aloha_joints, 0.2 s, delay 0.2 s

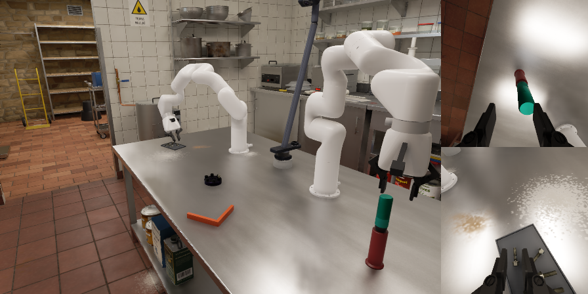R joints -36 41 -28 97 33 92 -160, 344 -652 58, -3 69 -72, 99 -9 -12, 22. L joints 2 0 -61 112 1 68 -40, 303 737 254, 0 0 -100, 34 -94 0, 56. Camera 1022 1076 584, -48 -82 -31, -86 51 -2
[0.038, 0.009, -1.073, 1.960, 0.012, 1.182, -0.690, 0.63, -0.632, 0.709, -0.496, 1.690, 0.582, 1.604, -2.800, 0.25]

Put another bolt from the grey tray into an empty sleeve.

[0.038, 0.007, -1.073, 1.961, 0.010, 1.180, -0.689, 0.63, -0.637, 0.721, -0.490, 1.691, 0.588, 1.591, -2.804, 0.25]
